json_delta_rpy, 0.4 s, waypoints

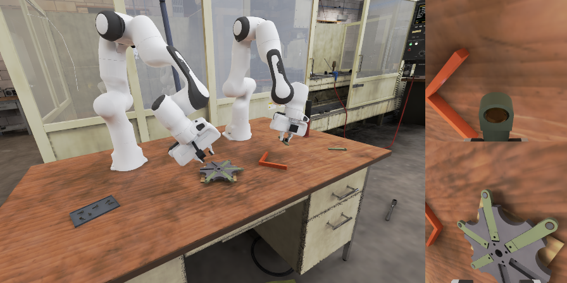R 462 -87 133, 11 54 -84, -22 -81 -55, 34. L 437 375 93, 4 -36 -93, 20 92 -35, 17. Camera 1143 -393 473, -84 42 -35, 47 88 -6

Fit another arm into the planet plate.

{"right": {"position": {"x": -4.2, "y": 10.2, "z": 38.9}, "rotation": {"roll": 3.1, "pitch": -26.0, "yaw": 18.8}}, "left": {"position": {"x": 15.6, "y": -92.2, "z": 21.5}, "rotation": {"roll": -9.7, "pitch": 21.6, "yaw": 15.7}, "grip": 0.00}}
